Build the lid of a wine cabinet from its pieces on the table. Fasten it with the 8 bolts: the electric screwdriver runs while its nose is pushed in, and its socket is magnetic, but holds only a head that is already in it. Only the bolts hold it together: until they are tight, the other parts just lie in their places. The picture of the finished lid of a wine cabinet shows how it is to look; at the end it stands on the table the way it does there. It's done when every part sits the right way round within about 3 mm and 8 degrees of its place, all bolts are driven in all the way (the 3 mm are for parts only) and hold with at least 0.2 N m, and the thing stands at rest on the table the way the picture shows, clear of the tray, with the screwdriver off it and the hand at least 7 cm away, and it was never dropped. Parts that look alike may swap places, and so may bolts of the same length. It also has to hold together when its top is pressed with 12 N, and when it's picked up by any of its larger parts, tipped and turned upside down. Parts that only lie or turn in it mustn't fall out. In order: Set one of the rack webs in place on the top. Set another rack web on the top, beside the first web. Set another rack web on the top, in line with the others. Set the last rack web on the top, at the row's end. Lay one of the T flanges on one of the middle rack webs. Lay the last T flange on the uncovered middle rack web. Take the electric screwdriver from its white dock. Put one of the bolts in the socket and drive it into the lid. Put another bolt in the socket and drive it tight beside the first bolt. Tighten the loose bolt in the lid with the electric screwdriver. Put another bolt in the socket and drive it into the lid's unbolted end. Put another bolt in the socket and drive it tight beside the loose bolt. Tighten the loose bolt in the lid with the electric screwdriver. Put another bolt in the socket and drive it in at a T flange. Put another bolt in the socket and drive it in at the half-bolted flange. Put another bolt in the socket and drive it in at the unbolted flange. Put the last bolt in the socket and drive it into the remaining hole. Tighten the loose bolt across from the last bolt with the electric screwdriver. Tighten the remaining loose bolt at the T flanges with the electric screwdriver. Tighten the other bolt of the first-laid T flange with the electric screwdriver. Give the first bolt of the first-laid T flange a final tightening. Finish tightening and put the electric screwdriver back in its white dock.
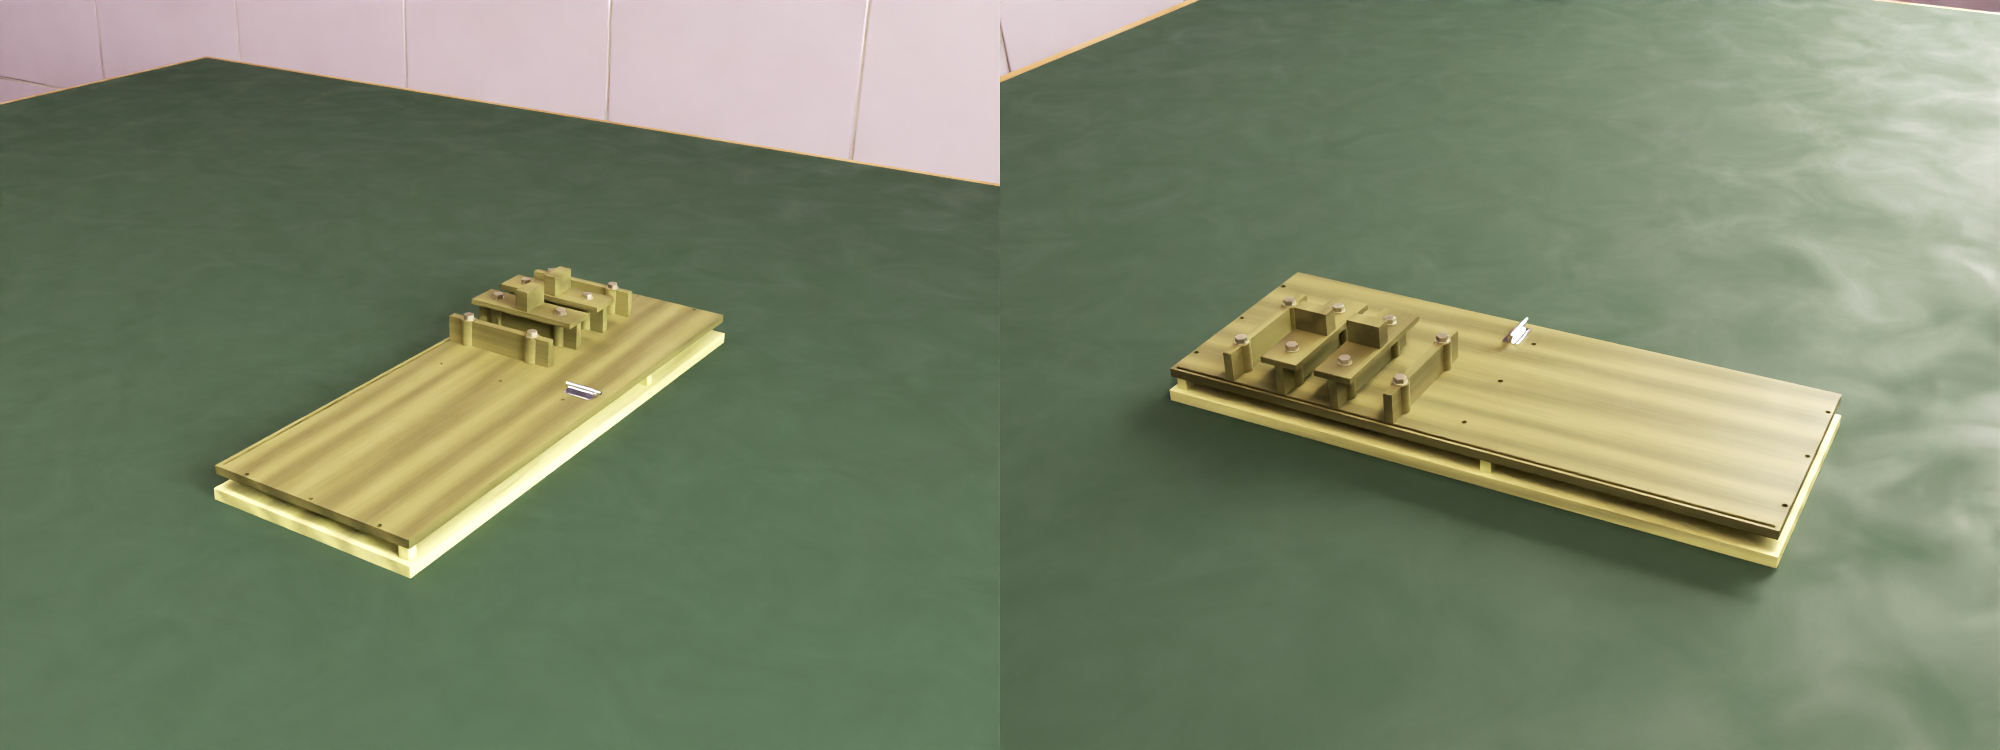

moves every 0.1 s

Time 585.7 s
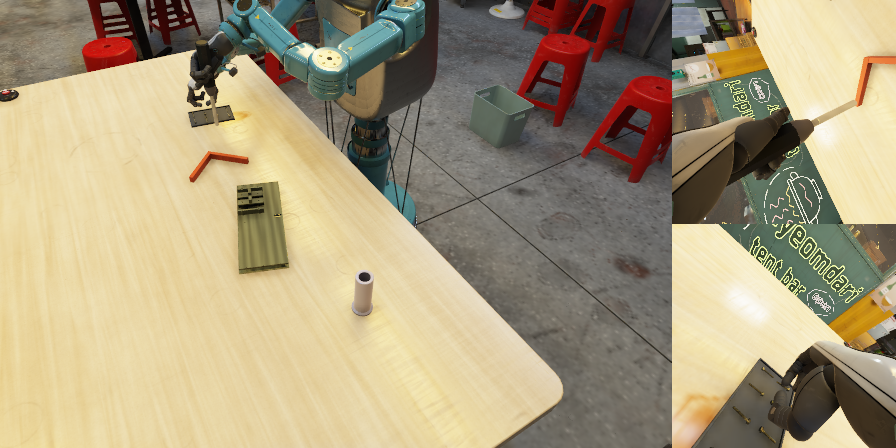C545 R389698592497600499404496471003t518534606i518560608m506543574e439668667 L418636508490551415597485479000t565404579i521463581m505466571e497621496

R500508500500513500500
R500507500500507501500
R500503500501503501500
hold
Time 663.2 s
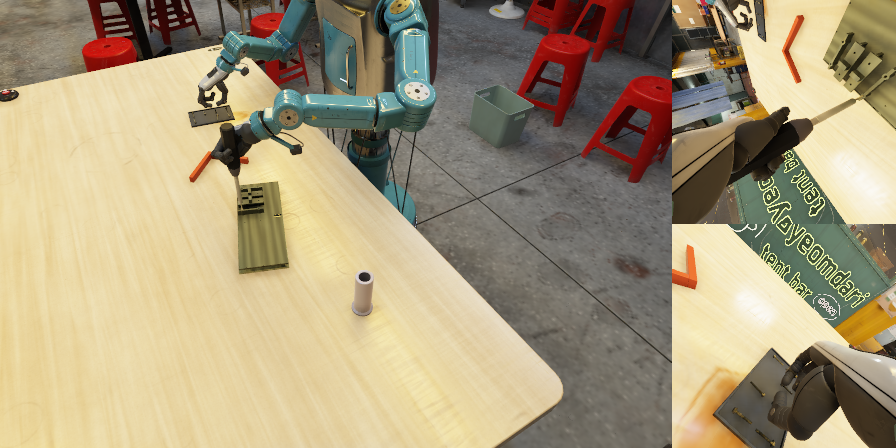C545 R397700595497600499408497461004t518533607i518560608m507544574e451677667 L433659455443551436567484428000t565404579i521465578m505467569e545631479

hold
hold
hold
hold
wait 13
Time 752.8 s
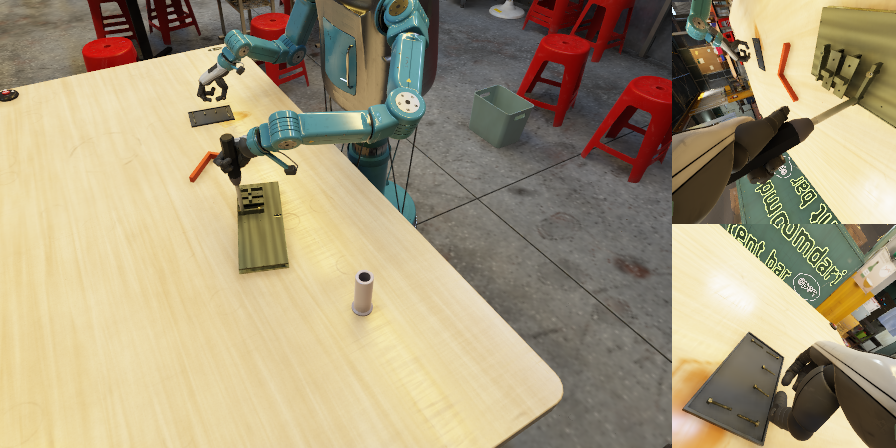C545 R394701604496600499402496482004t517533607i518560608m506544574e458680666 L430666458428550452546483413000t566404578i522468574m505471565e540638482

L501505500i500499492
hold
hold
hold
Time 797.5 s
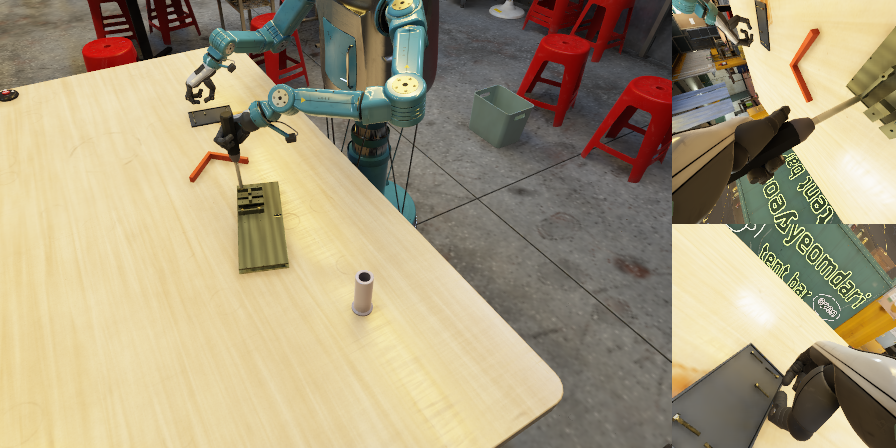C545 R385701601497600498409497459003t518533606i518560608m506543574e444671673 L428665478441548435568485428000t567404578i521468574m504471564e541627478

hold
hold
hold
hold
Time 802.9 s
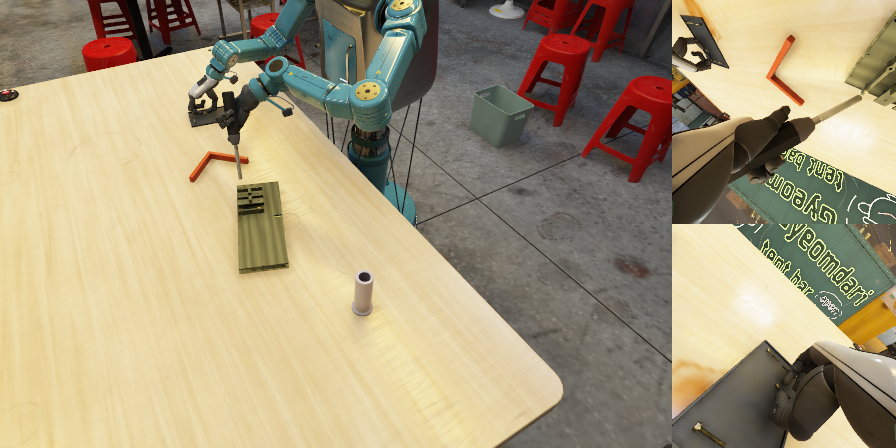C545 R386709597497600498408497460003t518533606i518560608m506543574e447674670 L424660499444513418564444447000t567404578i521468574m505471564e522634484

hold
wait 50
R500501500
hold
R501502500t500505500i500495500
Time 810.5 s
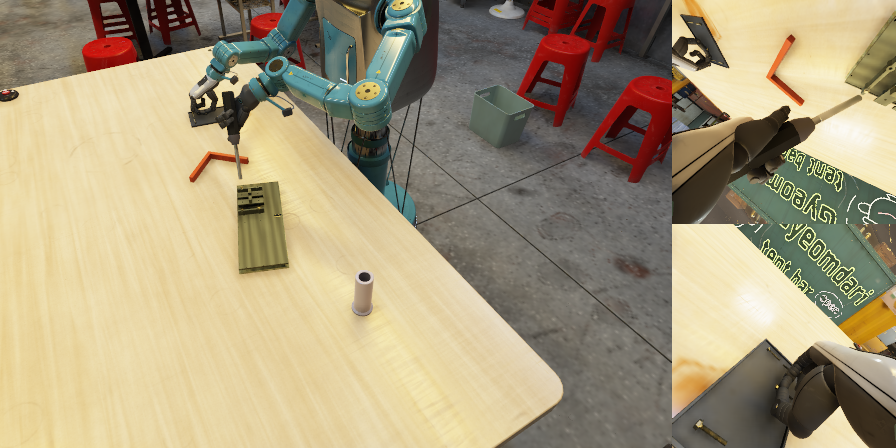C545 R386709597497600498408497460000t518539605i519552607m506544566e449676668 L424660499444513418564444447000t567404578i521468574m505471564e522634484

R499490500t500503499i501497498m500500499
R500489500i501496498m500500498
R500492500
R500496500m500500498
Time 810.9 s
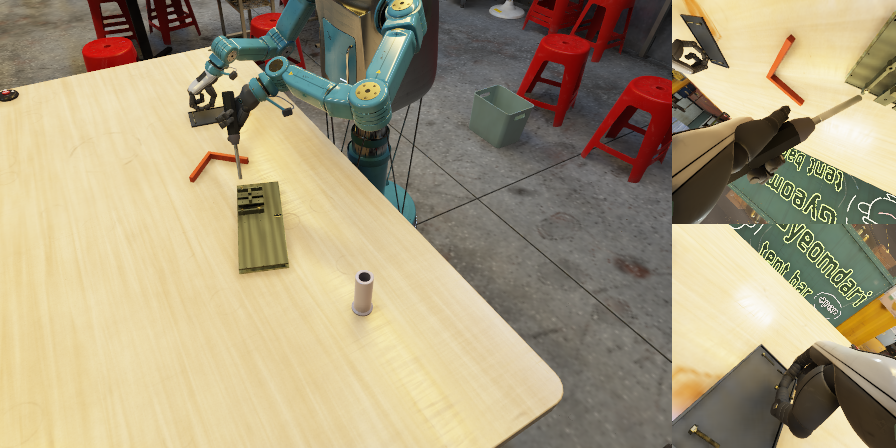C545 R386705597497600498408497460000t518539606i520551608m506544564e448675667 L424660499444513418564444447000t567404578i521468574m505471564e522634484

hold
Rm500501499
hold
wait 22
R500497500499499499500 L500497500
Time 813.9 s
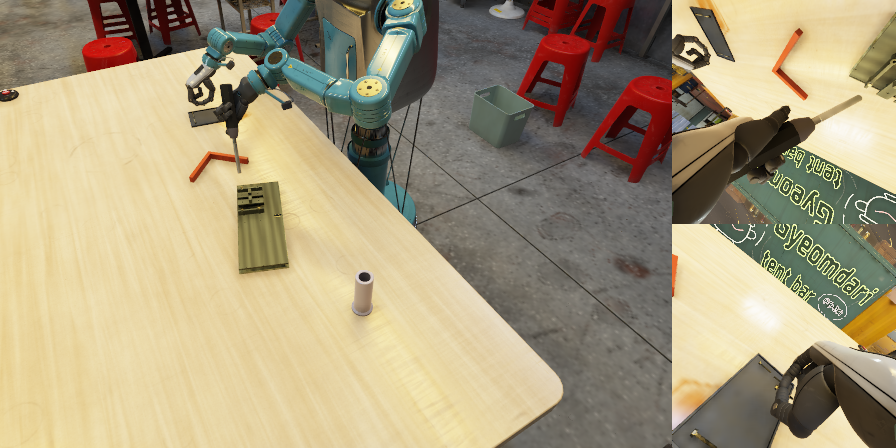C545 R387699596505599489410500457000t518539606i520551608m506545563e447674669 L424653498446515417567448447000t567404578i521468574m505471564e522632484

R502492495489496491500 L500479498511493505500
R503494494489496492500 L500481502512493506500
R504496494489496492500 L499483505512493506500
R504497492489496491500 L499486507512492506500e492498502
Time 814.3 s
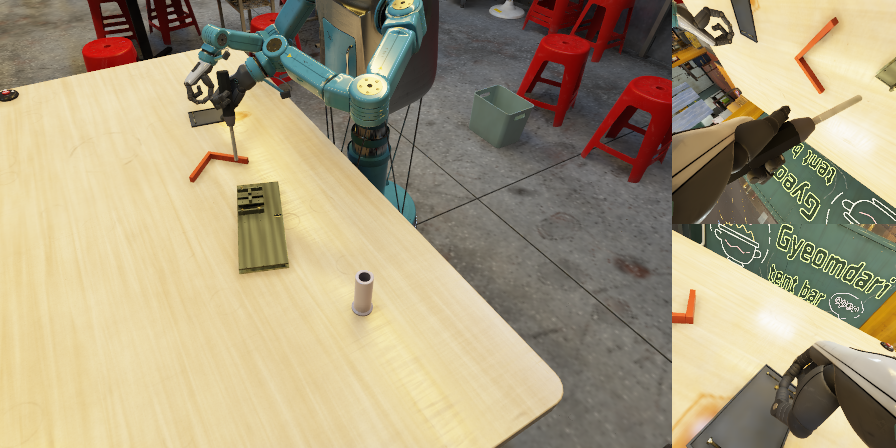C545 R389697593518595475413503452000t518539606i520551608m506545563e446673669 L424646499453525416576463447000t567404578i521468574m505471564e521630484

R505498491489496491500 L498488510512492506500
R505498491489497491500 L498491512512493506500
R505500490489497491500 L499493513512493506500
R505501489490496492500 L500495513512493506500
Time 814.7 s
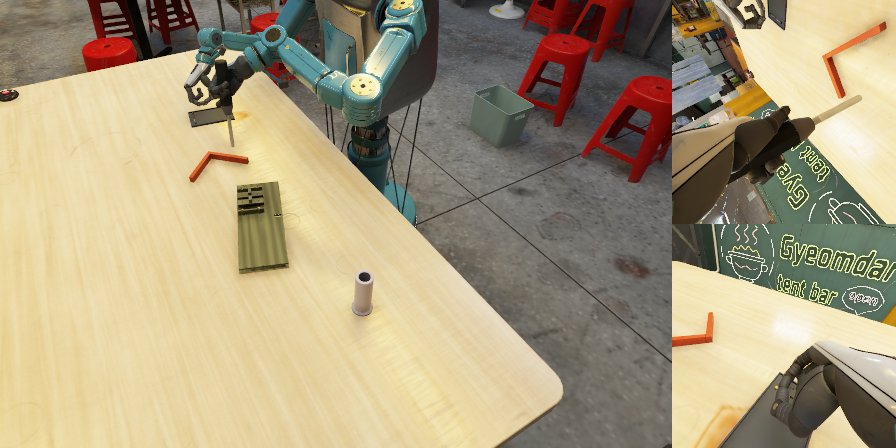C545 R391696588532587462416507446000t518539606i520551608m506545563e446674668 L424643504459535416584480450000t567404578i521468574m505471564e517631486

R505501489490496492500 L499497514512492506500
R505501489489496491500 L499500516512492506500
R506502489489496491500 L499501517511493506500
R507502489489496492500 L500502517511493506500
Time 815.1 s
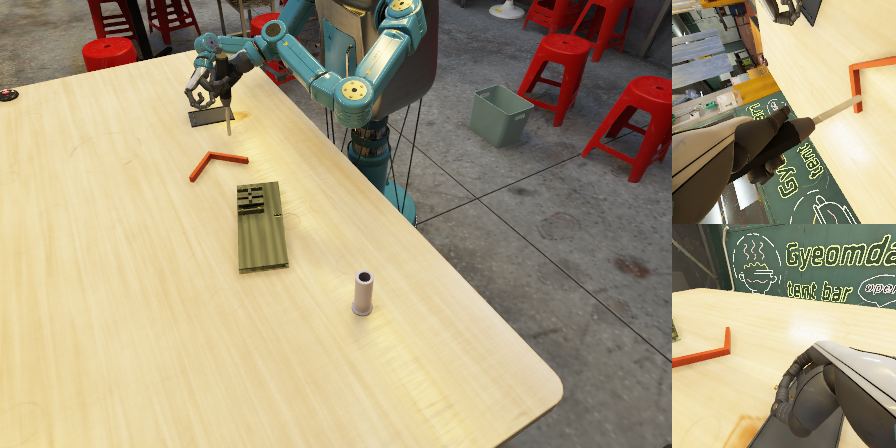C545 R394696583544576452420508440000t518539606i520551608m506545563e447675665 L424644510464545418590495457000t567404578i521468574m505471564e513635489

R508503488489497492500 L501503516512493507500
R508504488489497491500 L501505517512492507500
R508505487489496491500 L500507518512492506500
R507504487490496492500 L499509519512493506500
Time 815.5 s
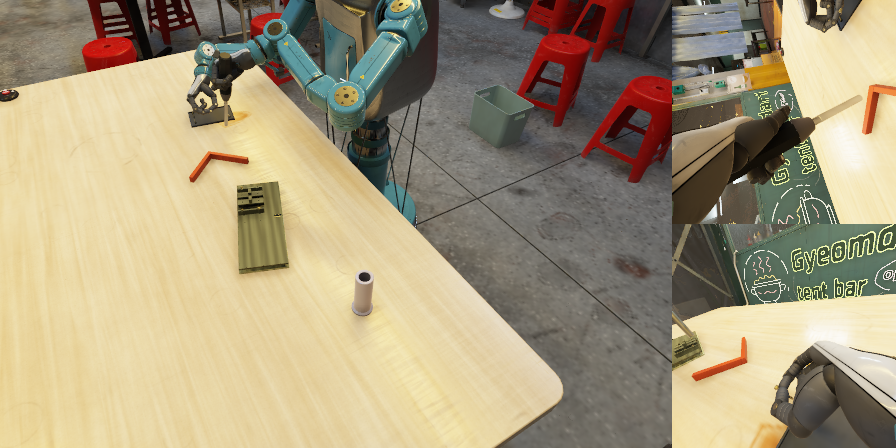C545 R398697577556561444425508435000t518539606i520551608m506545563e448676661 L424647518468555423594511468000t567404578i521468574m505471564e509641494

R507504486490496492500 L499511519512493506500
R508504485489496492500 L500512519512493506500
R508504485489496491500 L501514519512493506500
R508504485490496491500 L502516518512493506500e498515513
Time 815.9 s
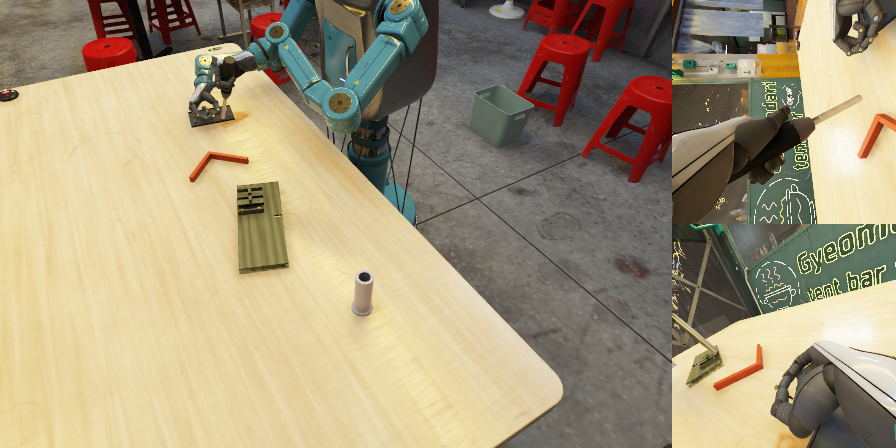C545 R401698571566544439430507429000t518539606i520551608m506545563e448676655 L424653526470565430595524481000t567404578i521468574m505471564e506648500

R508503484490496492500 L501519516512493506500
R509502483489497492500e496496486 L500520513511493506500
R509502484490497491500 L500521511510494505500
R508502486491497493500 L500518508508496504500
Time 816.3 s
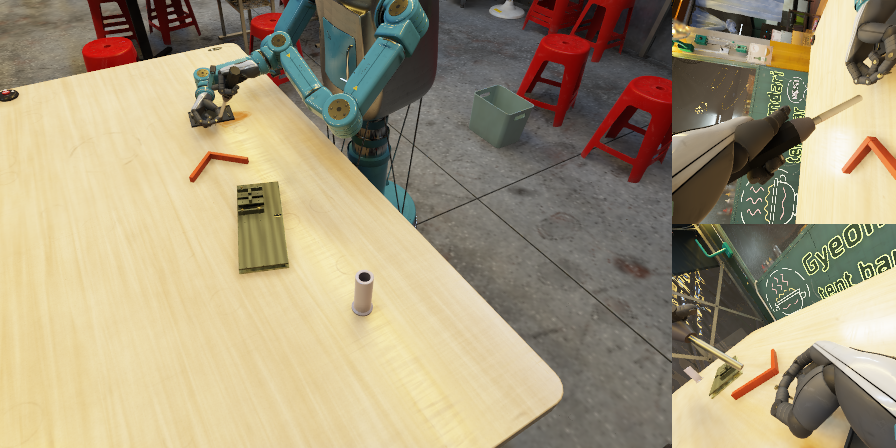C545 R405698564573527437434505425000t518539606i520551608m506545563e447675649 L424662531471572438594533494000t567404578i521468574m505471564e507654506

R507501488493497495500 L498514506
R505500492496498497500 L497510504
R502499496498500498500 L496508504501500500500
L496508504
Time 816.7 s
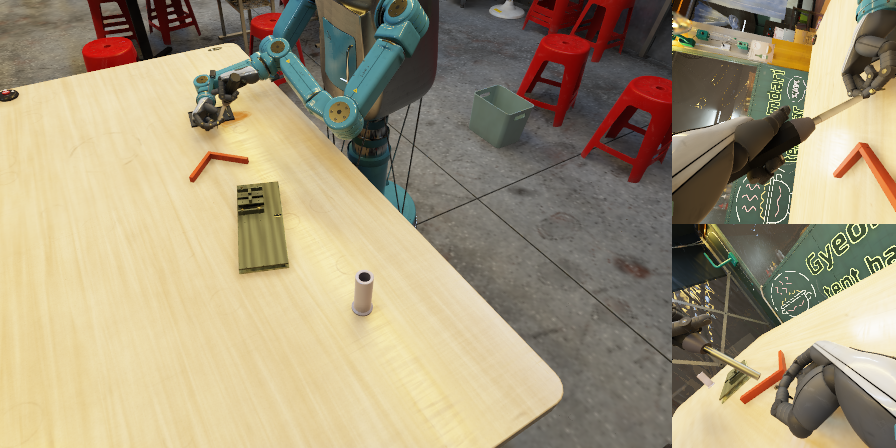C545 R407698561575520437436503423000t518539606i520551608m506545563e446674644 L423667533470573439594534496000t567404578i521468574m505471564e507657508

L497506504
L498503503
hold
hold
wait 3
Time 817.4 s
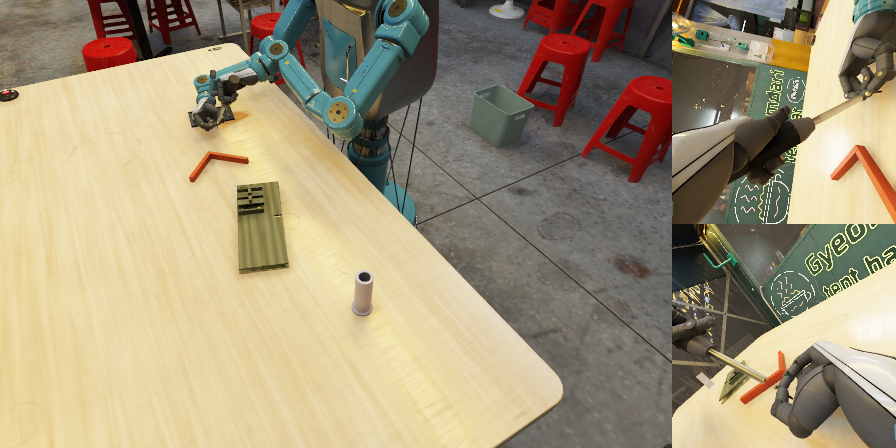C545 R407698561575520437436503424000t518539606i520551608m506545563e447674644 L422668534470573439594534496000t567404578i521468574m505471564e507658509

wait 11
R501499500
R503495497
R504492495
R504492496
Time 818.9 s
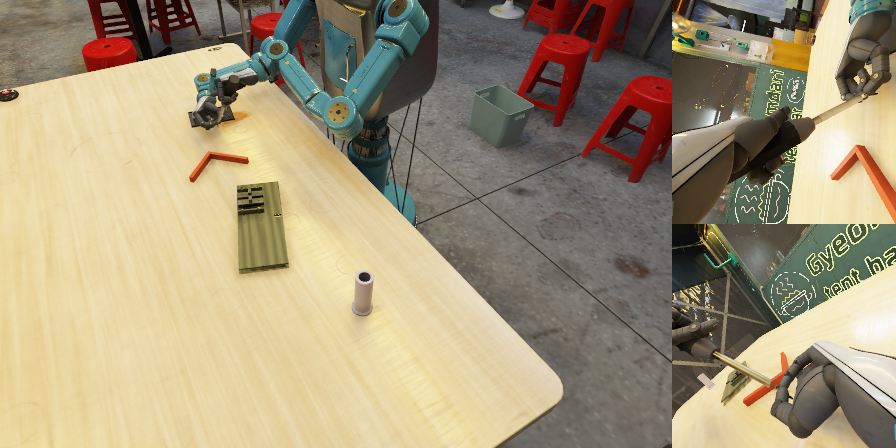C545 R408696560575520437435503424000t518539606i520551608m506545563e447674644 L422668534470573439594534496000t567404578i521468574m505471564e507658509

R503493498
R502494499
R501496499
R501496499t501503499
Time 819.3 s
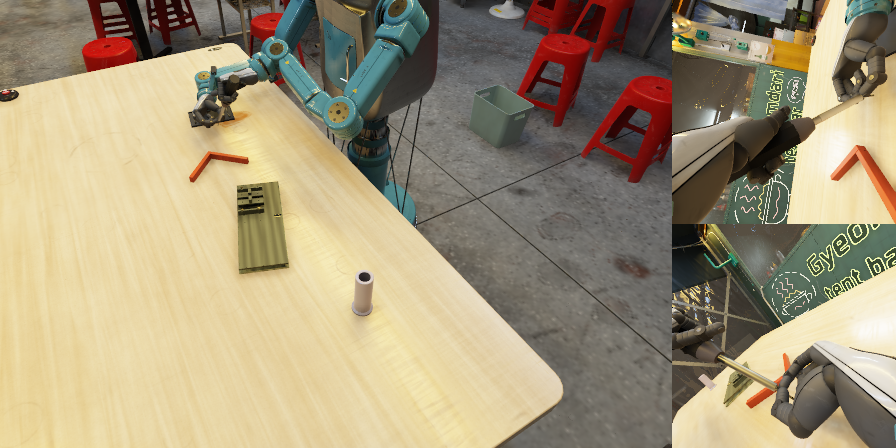C545 R409694560575520437435503424000t517539606i520551608m506545563e448675645 L422668534470574439594535496000t567404578i521468574m505471564e507658509

R501496499
hold
hold
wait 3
R501499499
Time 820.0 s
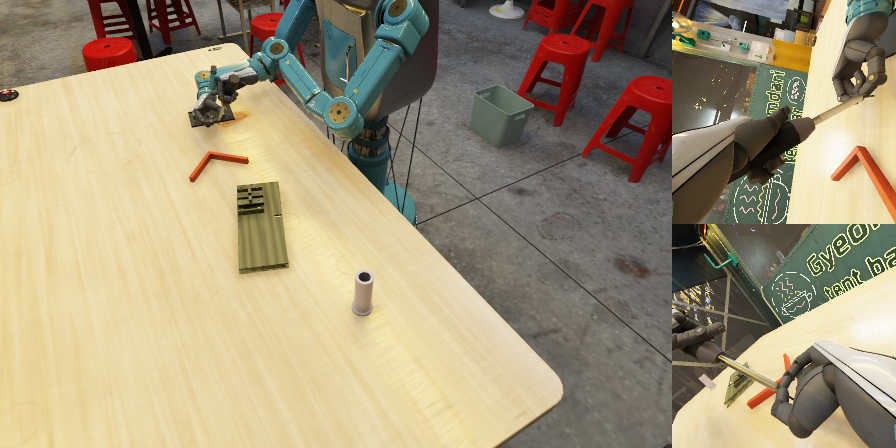C545 R409694560575520437435503424000t517539606i520551608m506545563e448675645 L422668534470574440594535496000t567404578i521468574m505471564e507658509

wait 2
Rt501502499
Rm500499501
Rm500499502
hold
R500499499 L499501501499500500500
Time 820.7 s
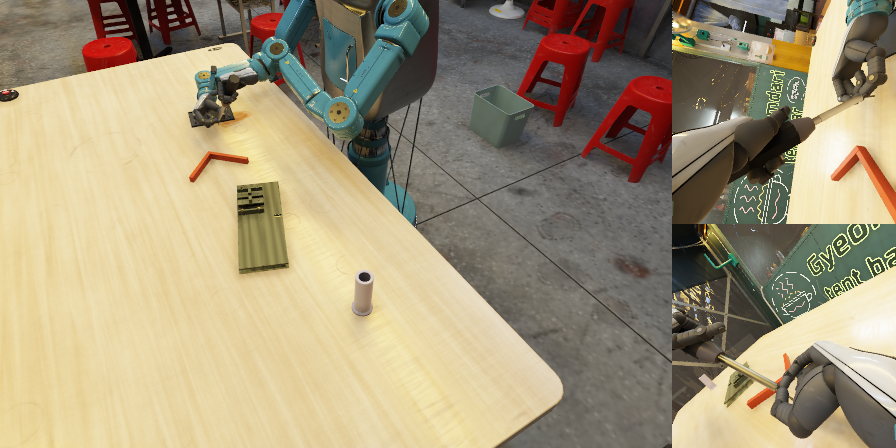C545 R409694560575520437435503424000t518539606i520551608m506544565e448675645 L422668533470574440594535496000t567404578i521468574m505471564e507658509

L498500501499502500500
L496498502498503499500
L495495503496503498500
Rt501503499i501496497 L493493505494503496500
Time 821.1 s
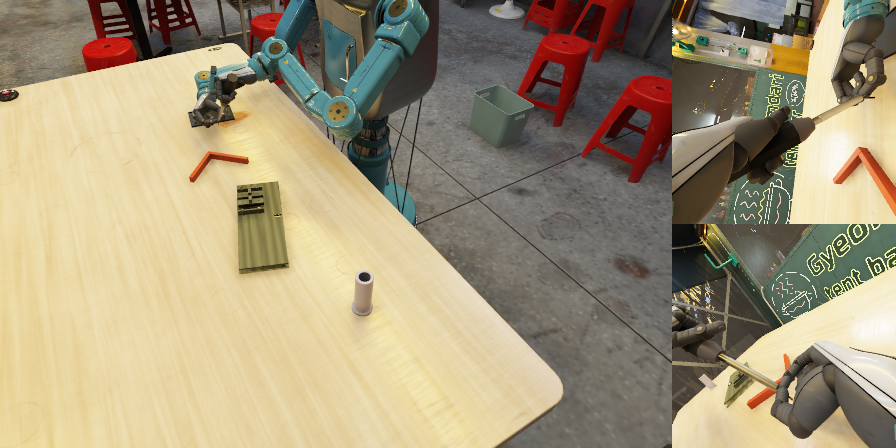C545 R409694559575520437436503424000t518539606i520551608m506544565e448675645 L421667534468573439594534491000t567404578i521468574m505471564e506657509

Rm500500499 L492492507492503495500
L492491508491503494500
Ri500496497m500501498 L491492509491503494500
L491492509491503494500
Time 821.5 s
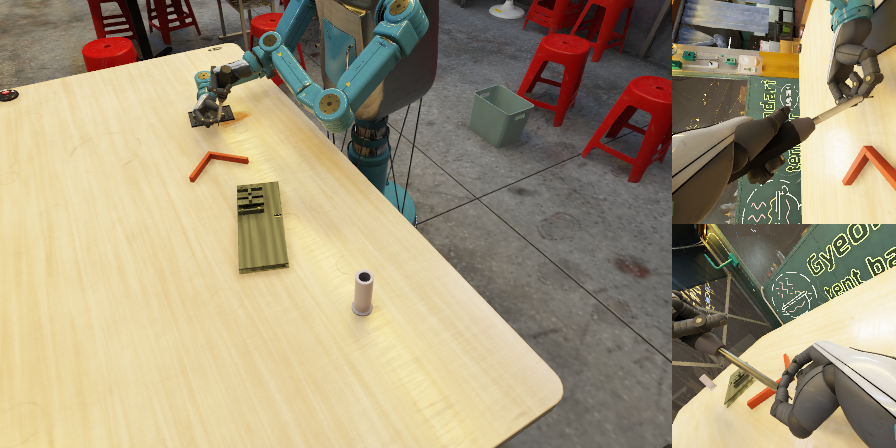C545 R409694559575520437436503424000t518539606i520551608m506545564e448675645 L417663537471567432595525483000t567404578i521468574m505471564e500653511

L491492510491503494500e482487507
R500500500 L491492510491503494500
L491493510491503494500
R501499500 L493494508493506497500
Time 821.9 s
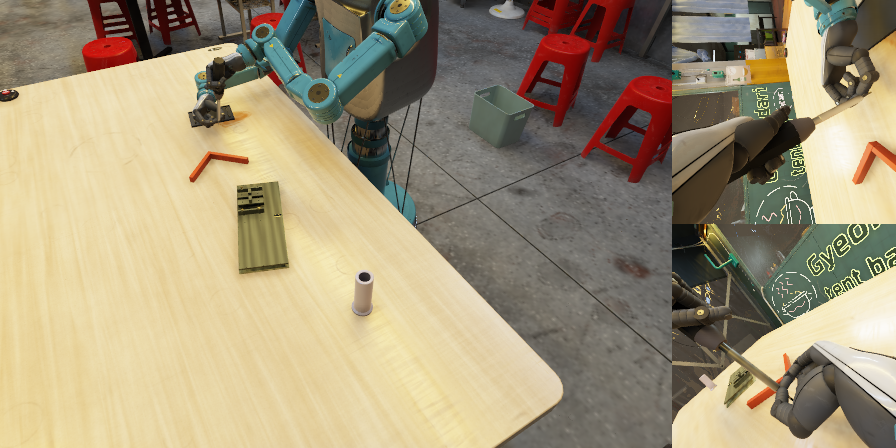C545 R409694559575520437436503424000t518538606i519551607m506545563e448675645 L413660540473560425596513476000t567404578i521468574m505471564e493648515

L495496504496510501500
R501500500 L496498501497513503500
L496499501497515503500
R500499500 L495499502497516503500
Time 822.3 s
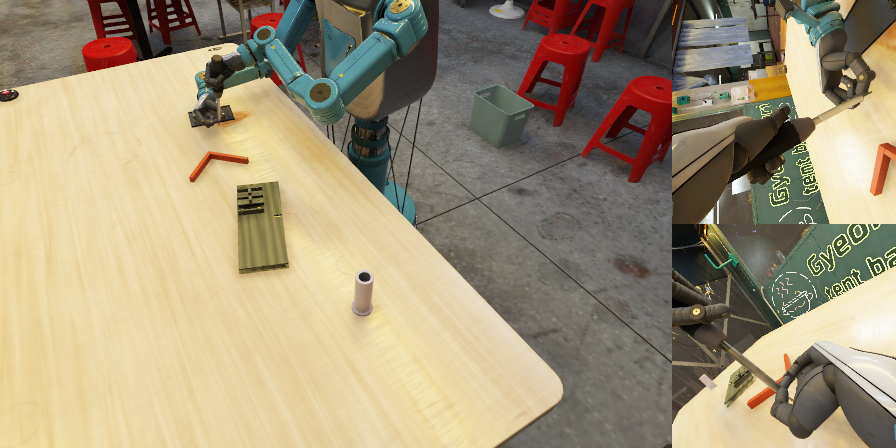C545 R409694559575520437436503424000t518538606i519551607m506545563e448676645 L411659541459555427590513459000t567404578i521468574m505471564e496647510

L495499502497517504500
R500498499 L496499502497517504500
L496499502497516504500e513493482
L495499502497516504500
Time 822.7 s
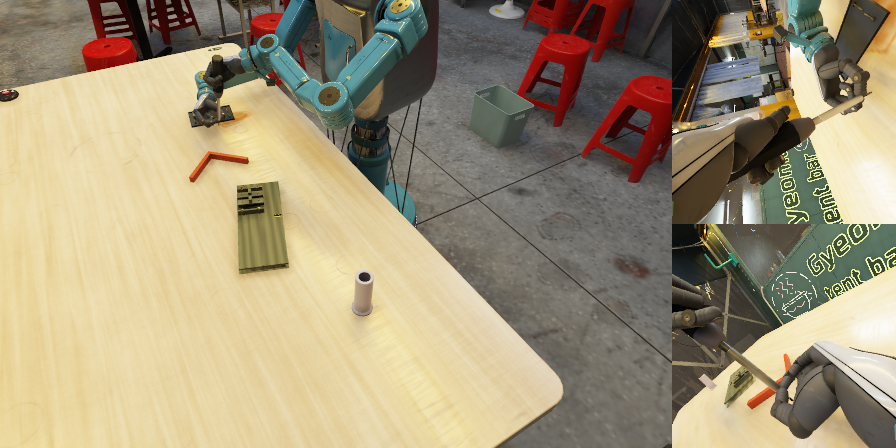C545 R409694559575520437436503424000t518538606i519551607m506545563e448675645 L408658543440549437577516439000t567404578i521468574m505471564e501645503

L495499502497516504500
R501498499 L496499503497516503500
L497499503497516503500
R501499500 L497499503497516504500
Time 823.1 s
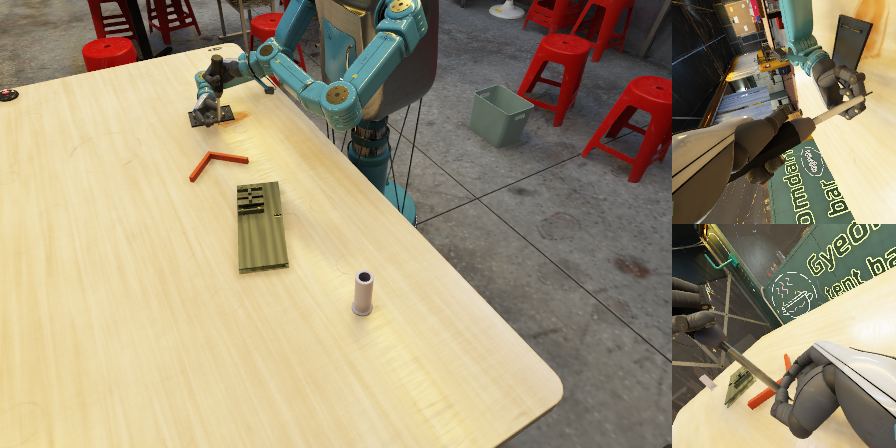C545 R409693559575520437436503424000t518538606i519551607m506545563e448675645 L406657545425544451560516422000t567404578i521468574m505471564e506642497

L497500504497516504500
R500499500 L497499505496516504500
L497499504496516504500
L498500503497512503500
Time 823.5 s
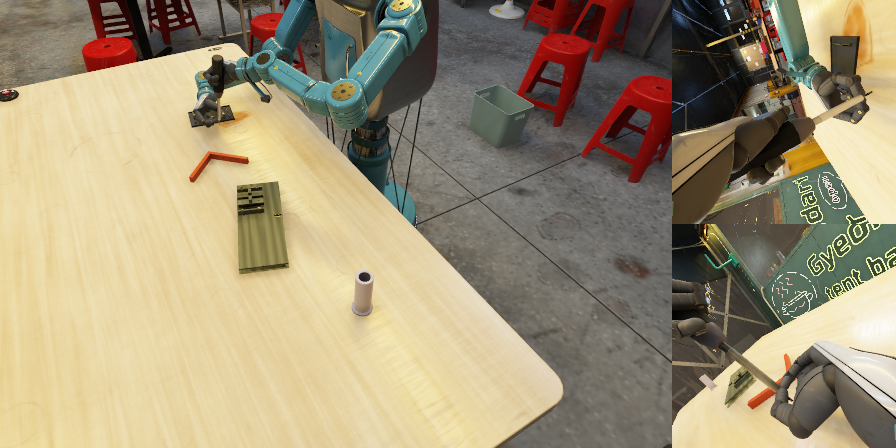C545 R409693559575520437436503424000t518538606i519551607m506545563e449676645 L404656547413537468539514409000t567404578i521468574m505471564e509638492

L499500501
hold
R500499500
hold
R500500500
Rt501504498 L499500500
Ri501497498 L499499500
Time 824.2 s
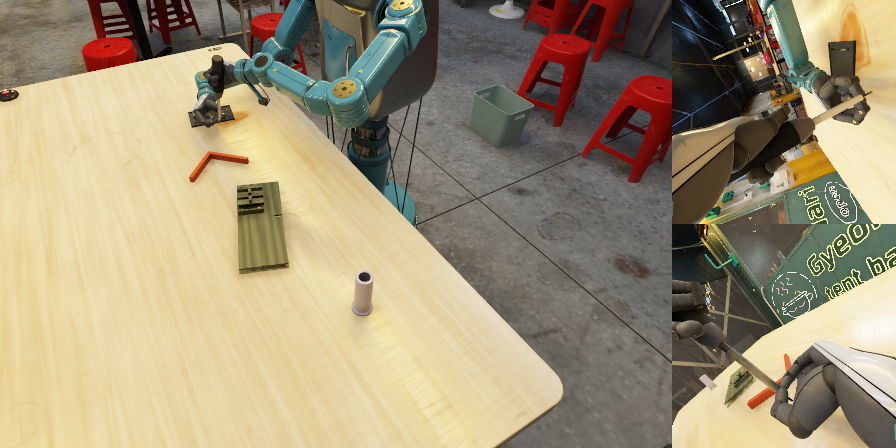C545 R409694559575520437436503424000t518538606i519551607m506545563e448675645 L404656548411536472535513407000t567404578i521468574m505471564e509636492

L499497500
L500495499
L501494499
L501494499
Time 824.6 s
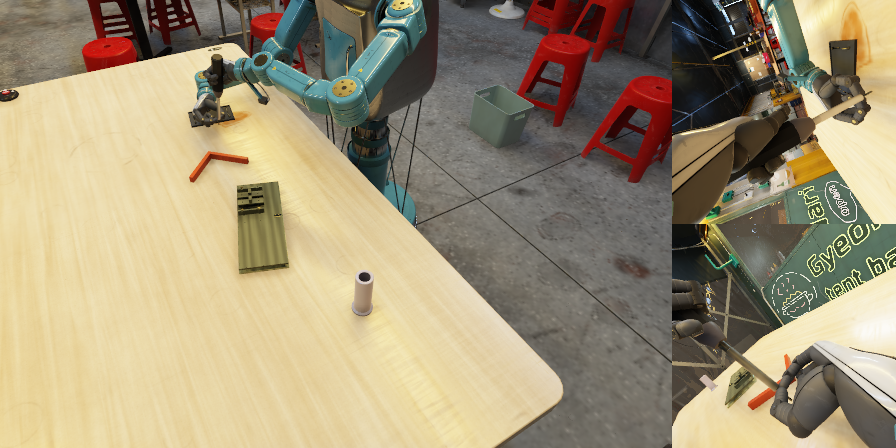C545 R409693559575520437436503424000t518538606i520551607m506545563e448675645 L404655547411536472535513407000t567404578i521468574m505471564e509636491

R500501501 L501494499
hold
hold
hold
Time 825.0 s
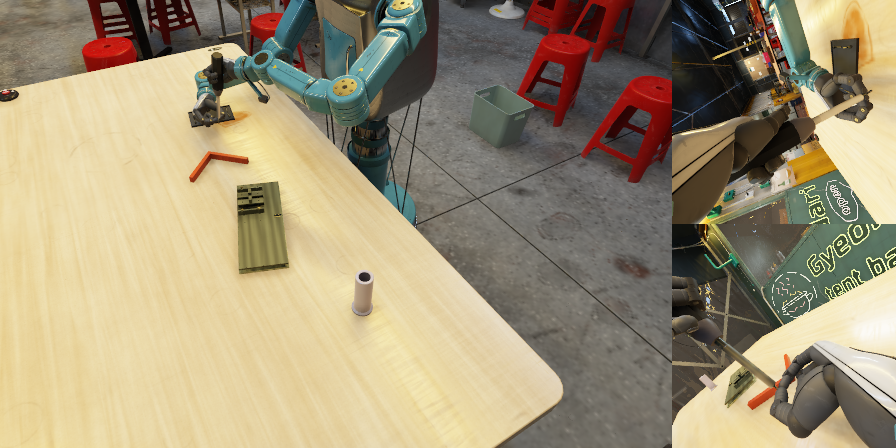C545 R409693559575520437436503424000t518538606i520551607m506545563e448675645 L404653547411536471535513407000t567404578i521468574m505471564e509635491

hold
Rt500504498
hold
hold
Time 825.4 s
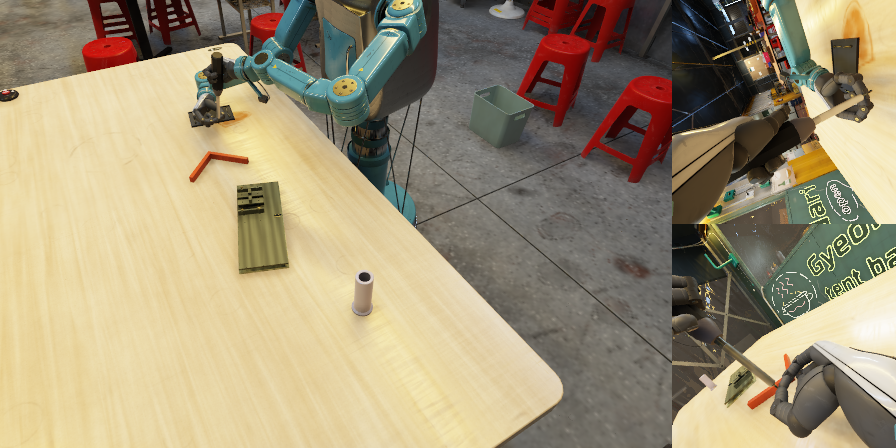C545 R409693559575520437436503424000t518539606i520551607m506545563e448675645 L404653547411535471535513407000t567404578i521468574m505471564e509635491

hold
Rt500504498
hold
hold
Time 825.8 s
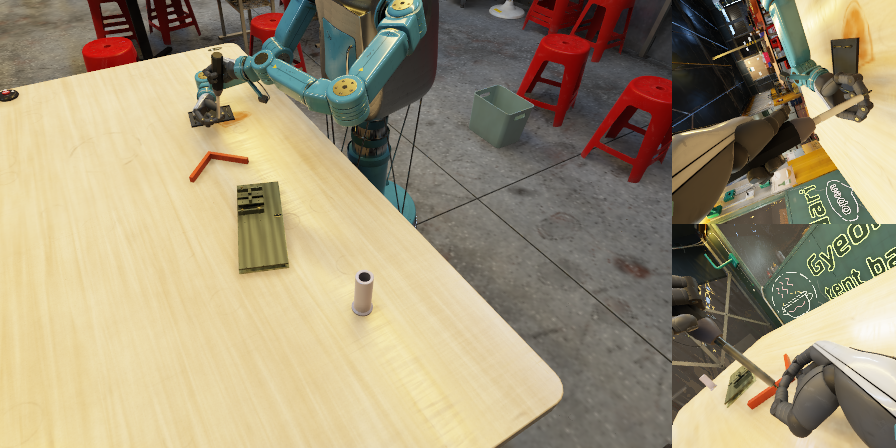C545 R409693559575520437436503424000t518539606i520551607m506545563e448675645 L404653547411535471535513407000t567404578i521468574m505471564e509635491

Rt500502499i500498499
Rt500500499i500499500
Rt500496501i500506501m500499503
Rt500493501i499509501m500498507
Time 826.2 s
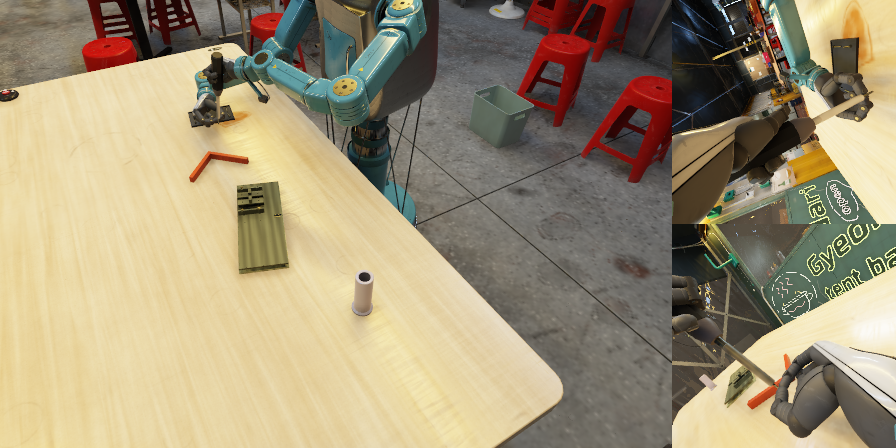C545 R409693559575520437436503424000t518539606i520551607m506545563e448675645 L404653547411535471535513407000t567404578i521468574m505471564e509635491

Rt499495501i498509501m500498507
Rm500500507
Rm500500505
Rm500500502
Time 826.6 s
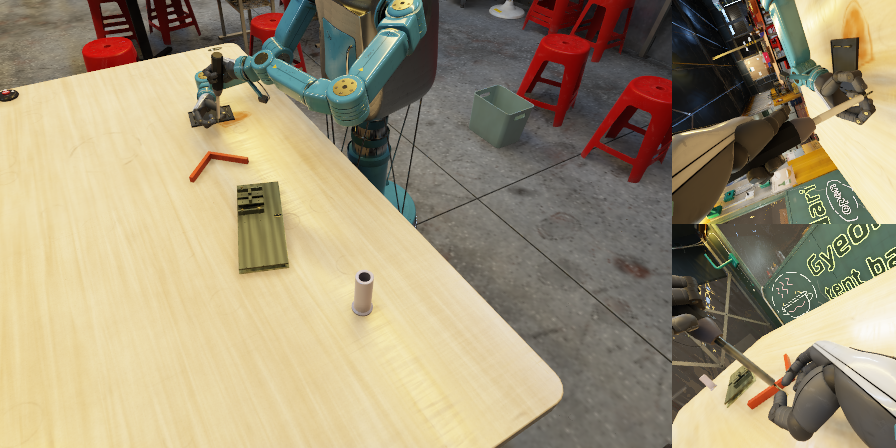C545 R409693559575520437436503424003t518534607i518560608m506543572e448675645 L404653547411535471535513407000t567404578i521468574m505471564e509635491

Rm500500502
hold
R500500500
R499500501 L501498500
R498499502 L501497500
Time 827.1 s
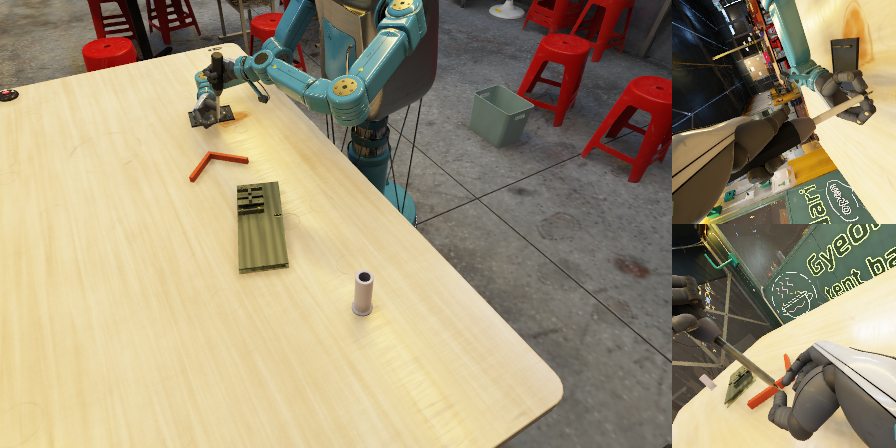C545 R409693559575520437436503424004t517534607i518561608m506543574e448675645 L404653547411535471535513407000t567404578i521468574m505471564e509635491

R496498503 L501495499
R494497504 L502494499
R493497506 L502493499
R493498506 L502494499
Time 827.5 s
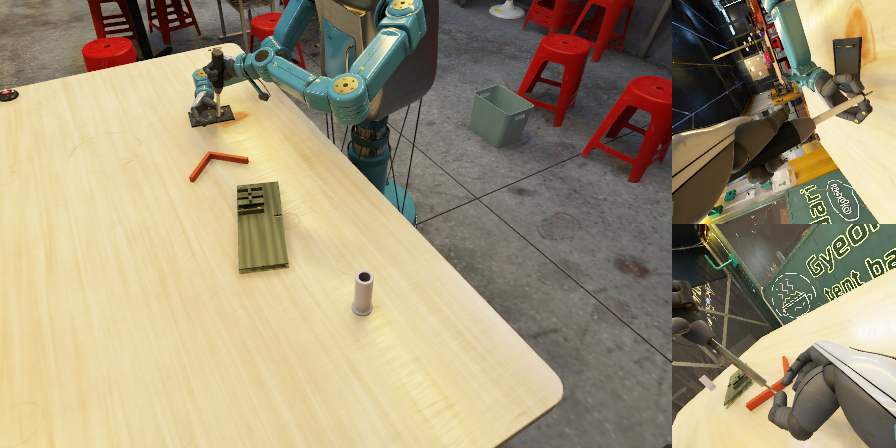C545 R407692561575520437436503424004t517534607i518561608m506543574e447675646 L405651547411535471535513407000t567404578i521468574m505471564e510633490

R495498505 L501495499
R497498504
R498499502 L501498500
hold
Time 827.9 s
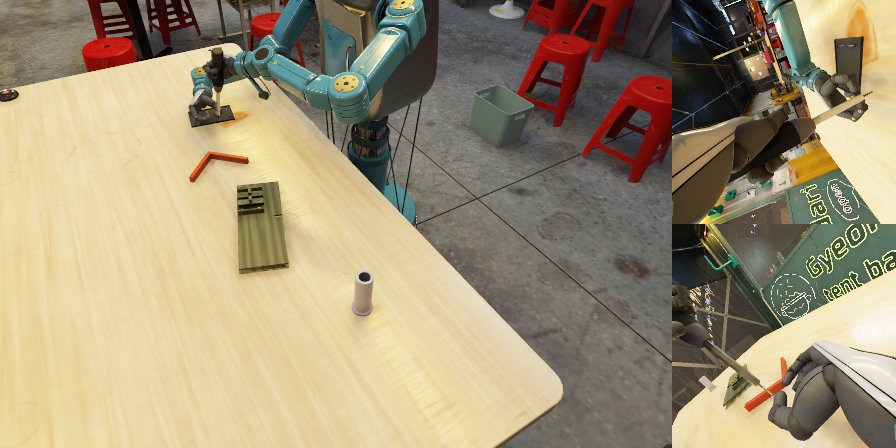C545 R405692563575520437435503424004t517534607i518561608m506543574e446674646 L405650546411535471535513407000t567404578i521468574m505471564e510632490

hold
L500499500
R501500500
hold
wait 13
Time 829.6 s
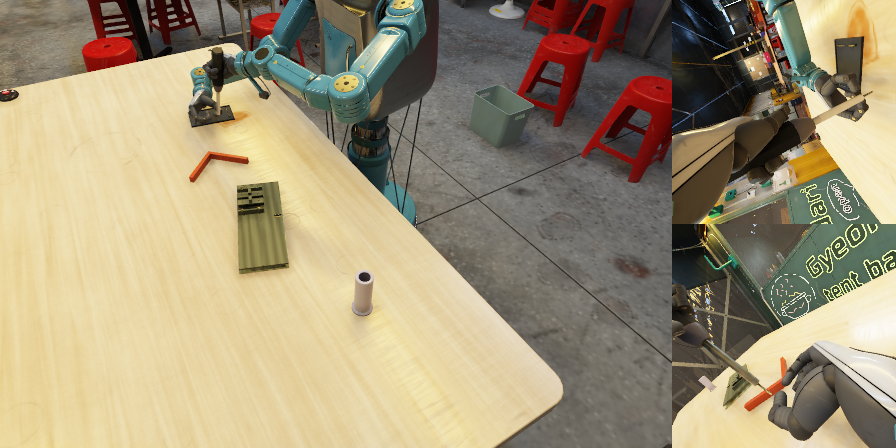C545 R405692563575520437436503424004t517534607i518561608m506543574e446674646 L405650546411535471535513407000t567404578i521468574m505471564e510632490

hold
hold
hold
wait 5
R499500501 L500498500
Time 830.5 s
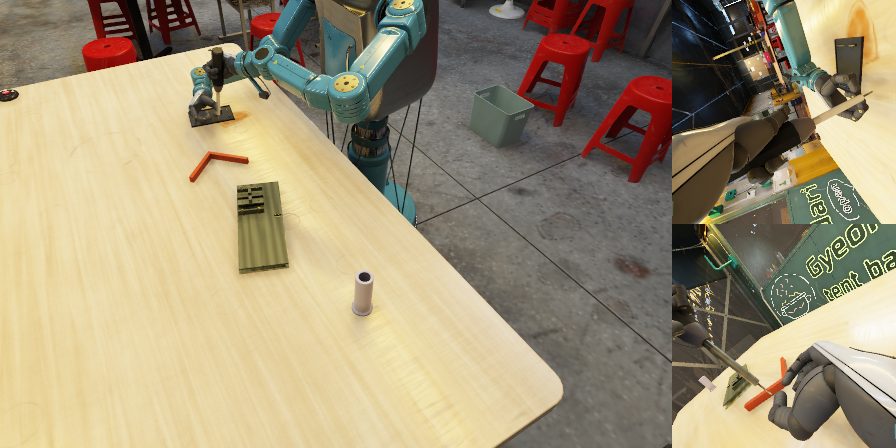C545 R405692563575520437436503424004t517534607i518561608m506543574e446674646 L405650546411535471535513407000t567404578i521468574m505471564e510632490

R495500505504501503500 L502492499
R490499511508503507500 L504485496500498499500
R488498514511504510500 L510480487499494497500
R486498515513505512500 L515479477499489495500e510477489
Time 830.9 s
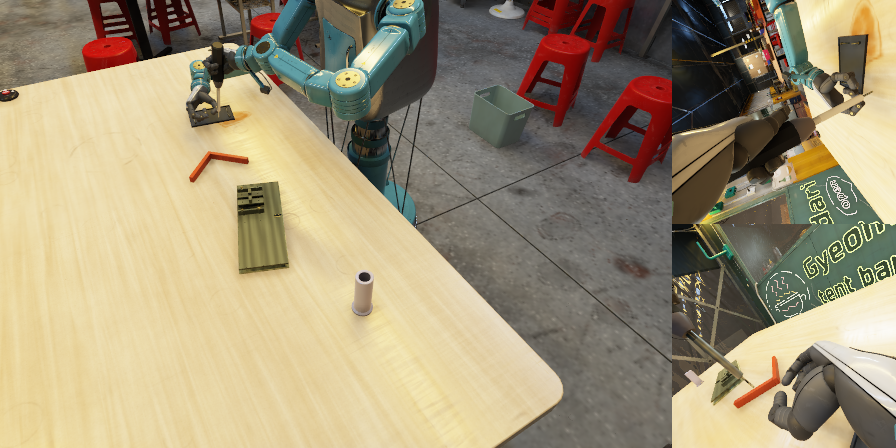C545 R401692566571532437433505426004t517534607i518561608m506543574e445674651 L407645544412536468539512409000t567404578i521468574m505471564e511628488

R486497515514506513500 L520483467499487495500
R487496515513506513500 L522488461498486495500
R487497513513506512500 L523493458498487495500
R487497513514506512500 L522495457498487495500e526486487
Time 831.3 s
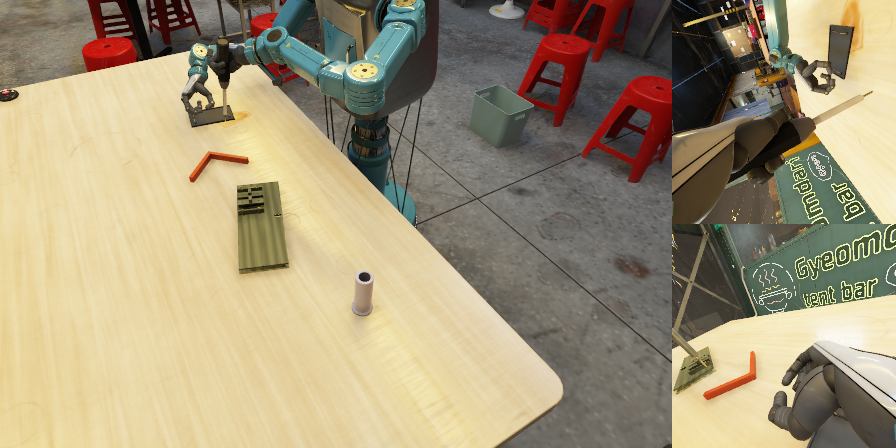C545 R395692572558556440426506433004t517534607i518561608m506543574e444673658 L416640528422541452555507417000t567404578i521468574m505471564e520622483

R487497513514506513500 L522499457499487495500
R488497512514506513500 L523500457499487495500
R488498511514506513500 L522502457499488495500
R489498511514506513500 L521503457498488495500
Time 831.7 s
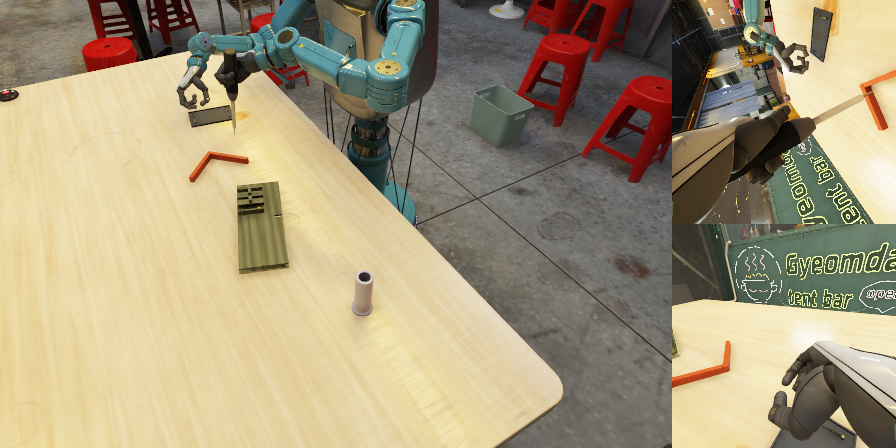C545 R389692578540576450419504441004t517534607i518561608m506543574e442671663 L426640510435544438569501428000t567404578i521468574m505471564e531618478

R490499510514506512500 L521505457498488495500
R490500509514506512500 L521507457498487495500e524494496
R491501509514505513500 L521510458499487495500
R491502509514505513500 L521511460499487495500
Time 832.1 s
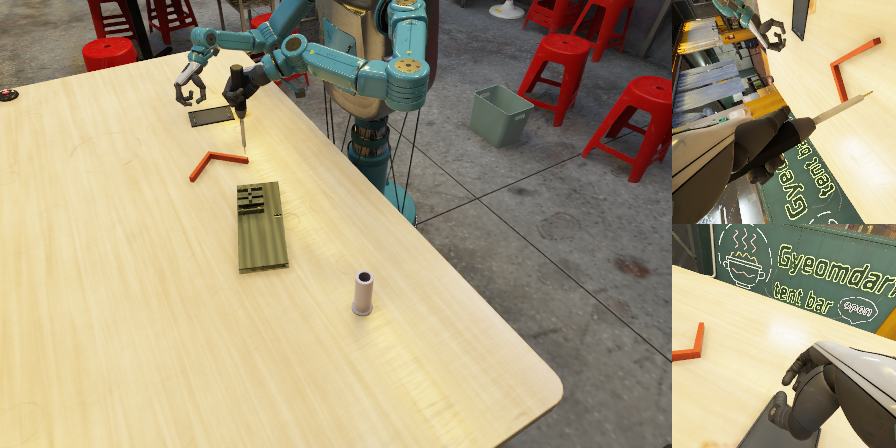C545 R384692582521591464414500449004t517534607i518561608m506543574e440670665 L436643491450546426581495441000t567404578i521468574m505471564e541616477

R492504509514506513500 L518515465499487495500
R494505507514506513500 L514517470498488496500
R495508506514506512500 L509520479499490496500
R496510504513506512500 L506521488499492497500
